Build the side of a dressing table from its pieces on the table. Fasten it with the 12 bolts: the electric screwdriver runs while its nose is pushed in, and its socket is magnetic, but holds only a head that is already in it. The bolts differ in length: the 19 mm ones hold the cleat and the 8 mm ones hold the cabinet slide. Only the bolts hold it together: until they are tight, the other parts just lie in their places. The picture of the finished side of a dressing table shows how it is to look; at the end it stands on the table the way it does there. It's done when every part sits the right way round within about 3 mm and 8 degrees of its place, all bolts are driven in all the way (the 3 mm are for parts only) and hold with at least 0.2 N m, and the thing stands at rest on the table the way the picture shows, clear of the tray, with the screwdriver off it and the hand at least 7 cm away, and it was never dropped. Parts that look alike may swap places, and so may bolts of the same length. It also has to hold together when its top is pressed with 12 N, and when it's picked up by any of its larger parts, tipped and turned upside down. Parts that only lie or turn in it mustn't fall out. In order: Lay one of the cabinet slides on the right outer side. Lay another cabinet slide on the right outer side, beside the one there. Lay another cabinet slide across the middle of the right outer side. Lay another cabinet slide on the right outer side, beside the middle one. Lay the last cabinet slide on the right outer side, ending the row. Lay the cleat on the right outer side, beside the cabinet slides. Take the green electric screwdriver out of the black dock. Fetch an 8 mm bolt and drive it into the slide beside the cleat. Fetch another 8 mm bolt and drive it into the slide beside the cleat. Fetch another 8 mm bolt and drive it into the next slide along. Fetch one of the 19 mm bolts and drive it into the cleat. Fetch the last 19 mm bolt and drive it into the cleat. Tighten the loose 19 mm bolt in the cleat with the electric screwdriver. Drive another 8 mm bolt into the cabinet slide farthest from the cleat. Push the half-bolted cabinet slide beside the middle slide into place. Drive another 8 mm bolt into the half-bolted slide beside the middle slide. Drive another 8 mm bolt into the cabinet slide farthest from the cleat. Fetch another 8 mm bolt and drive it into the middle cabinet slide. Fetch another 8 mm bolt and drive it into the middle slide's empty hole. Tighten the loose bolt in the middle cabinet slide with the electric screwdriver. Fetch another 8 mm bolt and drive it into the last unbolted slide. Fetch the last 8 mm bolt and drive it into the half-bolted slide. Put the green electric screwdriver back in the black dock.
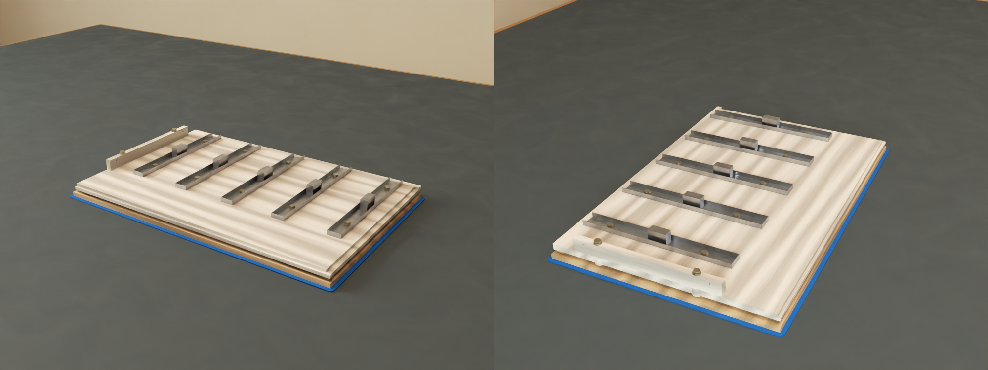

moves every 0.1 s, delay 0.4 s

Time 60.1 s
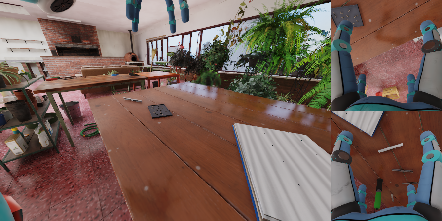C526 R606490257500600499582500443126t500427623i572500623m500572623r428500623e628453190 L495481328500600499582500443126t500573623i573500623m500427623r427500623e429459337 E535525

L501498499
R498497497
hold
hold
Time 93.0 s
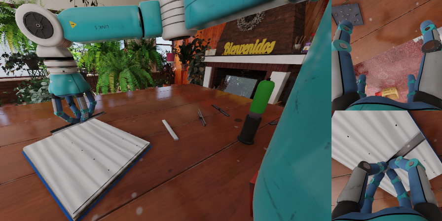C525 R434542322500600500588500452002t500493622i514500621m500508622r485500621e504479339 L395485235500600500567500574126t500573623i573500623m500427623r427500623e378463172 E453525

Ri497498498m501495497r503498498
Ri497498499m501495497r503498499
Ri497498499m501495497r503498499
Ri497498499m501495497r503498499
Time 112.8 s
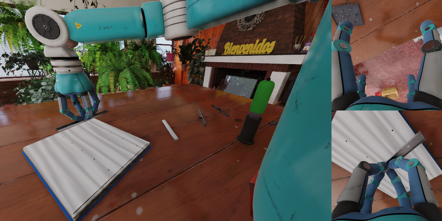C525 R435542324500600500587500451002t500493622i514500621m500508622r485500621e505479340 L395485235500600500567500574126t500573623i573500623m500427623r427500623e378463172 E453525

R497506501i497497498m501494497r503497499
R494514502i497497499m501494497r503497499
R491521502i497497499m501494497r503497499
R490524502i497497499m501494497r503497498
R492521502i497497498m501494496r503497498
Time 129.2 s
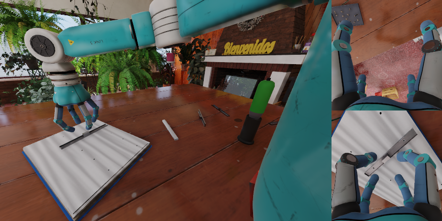C525 R429549326501600500587499451048t500469623i531500623m500531623r470500623e499483335 L395485235500600500567500574126t500573623i573500623m500427623r427500623e378463172 E453525

R512451497
R511456497
R509462498
R507471498
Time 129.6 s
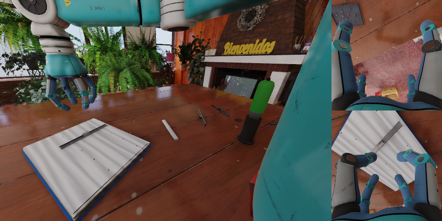C525 R433529325500600500587500451048t500469623i531500623m500531623r470500623e504472339 L395485235500600500567500574126t500573623i573500623m500427623r427500623e378463172 E453525

R506479499
R503488499
hold
hold
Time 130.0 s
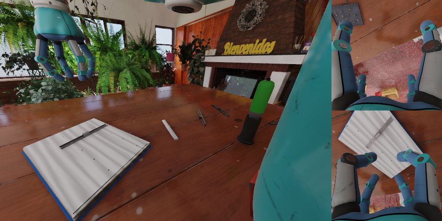C525 R437510324500600500587500451048t500469623i531500623m500531623r470500623e508462341 L395485235500600500567500574126t500573623i573500623m500427623r427500623e378463172 E453525

R501498499
hold
hold
hold
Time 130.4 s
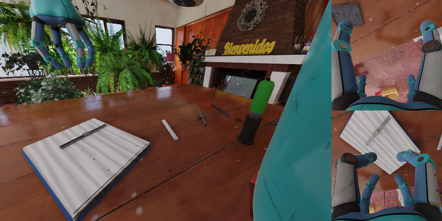C525 R439505324500600500587500451048t500469623i531500623m500531623r470500623e509460341 L395485235500600500567500574126t500573623i573500623m500427623r427500623e378463172 E453525

R502498501 L501499501 B500500495
R507498504500502500500 L502499506500502500500 B500500482
R516499509500504500500 L505498515500504500500 B500500465
R524499513500506500500 L507498523500505500500 B500499451
R526499515500506500500 L508499525500506500500 B500497441
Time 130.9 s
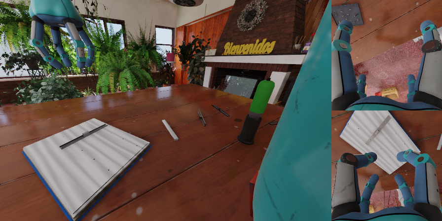C525 R439505324500600500587500451048t500469623i531500623m500531623r470500623e509460341 L395485235500600500567500574126t500573623i573500623m500427623r427500623e378463172 E453525

R522499513500505500500 L507499522500505500500 B501495434
R518499509500504500500 L507498517500504501500 B501493432
R513499507 L506498512 B501490435
R506498504 L505498505 B501488440
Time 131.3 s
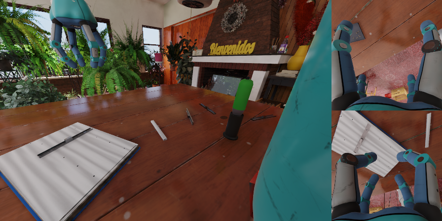C525 R453505329500600500581500442048t500469623i531500623m500531623r470500623e519460342 L400485245501600500574499567126t500573623i573500623m500427623r427500623e380463179 E453525

R499498501500499500500 L503499498501499500500 B500485451
R491498496500497500500 L500499491501497500500 B500483462
R486498493500495500500 L499498485500495500500 B500481474
R483499492500495500500 L498498482500495500500 B500480490
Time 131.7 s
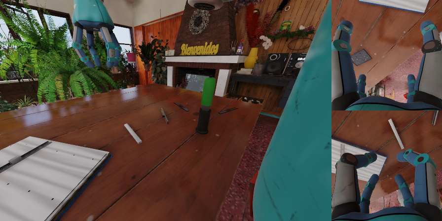C525 R462502331500600500579500439048t500469623i531500623m500531623r470500623e529457343 L405483249500600500577500564126t500573623i573500623m500427623r427500623e384460184 E453525

R482498489500495500500 L498498479500495500500
R486497490501496500500 L499498483500496500500
R492499495501497500500 L500499491500497500500
R496499499 L500499497
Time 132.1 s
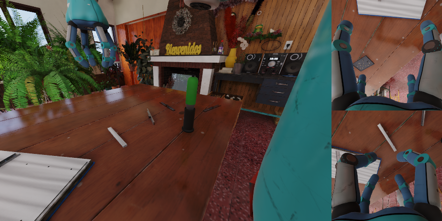C525 R454505330500600500583500444048t500469623i531500623m500531623r470500623e526460344 L404485245500600500572500569126t500573623i573500623m500427623r427500623e382463183 E453525

hold
R500498498 L501498498
L501498497
R499499499 L500499498
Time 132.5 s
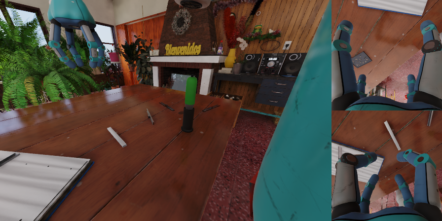C525 R448499327501600500586500449048t500469623i531500623m500531623r470500623e519454342 L403479239500600500568500573126t500573623i573500623m500427623r427500623e382457178 E453525

hold
B500500500
R502498499 E502500
E517500
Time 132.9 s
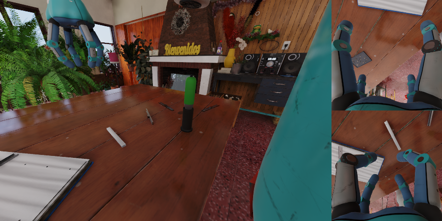C525 R448499327500600500586500449048t500469623i531500623m500531623r470500623e518454341 L403479239500600500568500573126t500573623i573500623m500427623r427500623e382457177 E453525

R499499499 L500498498 E545500
E579500
R500498499 E609500
E626500
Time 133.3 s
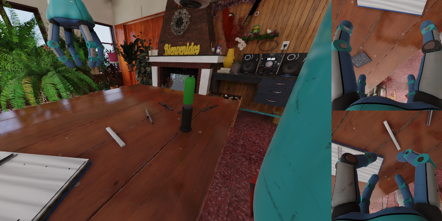C525 R448499327500600500586500449048t500469623i531500623m500531623r470500623e518454341 L403479239500600500568500573126t500573623i573500623m500427623r427500623e382457177 E453525

E628500
E614500
E587500
L501499499 E551500
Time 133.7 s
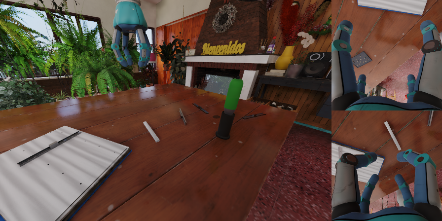C525 R477501340501600500568500427048t500469623i531500623m500531623r470500623e549457333 L409481267500600500586500551126t500573623i573500623m500427623r427500623e371459214 E473525

R501499499
R502499499 L501499500
hold
hold
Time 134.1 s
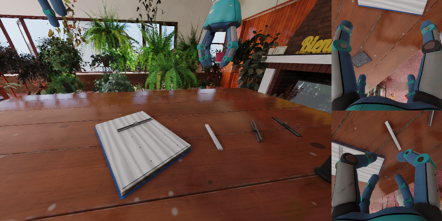C525 R534500331501600500521500402048t500469623i531500623m500531623r470500623e592455289 L439480304500600500600500500126t500573623i573500623m500427623r427500623e379458277 E501525

hold
hold
hold
hold
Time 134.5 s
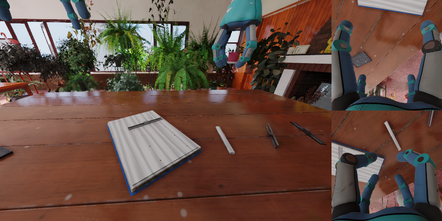C525 R544502332501600500516500401048t500469623i531500623m500531623r470500623e600457287 L447482310500600500600500494126t500573623i573500623m500427623r427500623e386460287 E503525

hold
hold
hold
hold
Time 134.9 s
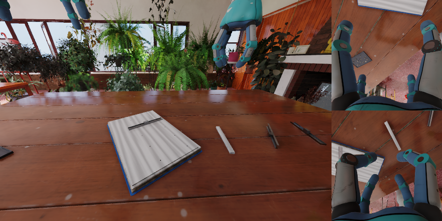C525 R544502332501600500516500401048t500469623i531500623m500531623r470500623e600457287 L447482310500600500600500494126t500573623i573500623m500427623r427500623e386460287 E503525

Rt500496500i503500500m500504500r496500500 L499499499t500497500i497500500m500503500r503500500
R506504498500497500500t500493500i507500500m500507500r493500500 L491502498500496500500t500488500i488500500m500512500r512500500e490497492
R514511498500493500500 L481507496500491500500t500488500i488500500m500512500r512500500e479492482
R523518498500488500500i504500500 L469512493500486500500t500490500i489500500m500511500r511500500e469488470
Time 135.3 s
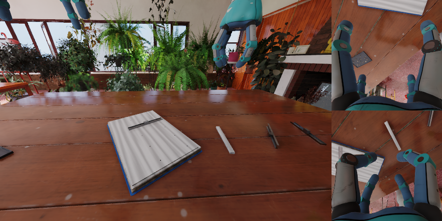C525 R544502332501600500516500401048t500469623i531500623m500531623r470500623e600457287 L447482310500600500600500494126t500573623i573500623m500427623r427500623e386460287 E503525

R529524497500484500500 L460516491500482500500t500494500i489500500m500511500r511500500e463485460
R534529497500482500500 L454519491500480500500t500495500i489500500m500511500r511500500
R536530498500481500500 L452520491500479500500t500495500i489500500m500511500r511500500
R537531498500481500500 L452521491500479500500t500494500i489500500m500511500r511500500
